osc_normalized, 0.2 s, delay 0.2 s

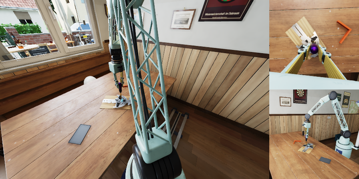R 564 -397 954, 1 -1 -100, -23 -97 1, 34. Base. Head -56 37. Camera 28 138 1456, 45 -67 -60, -83 -56 0

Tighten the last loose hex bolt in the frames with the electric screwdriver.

[0.000, 0.000, 0.000, 0.000, 0.000, 0.000, 1.00, 0.000, 0.000, 0.000, 0.000, 0.000]
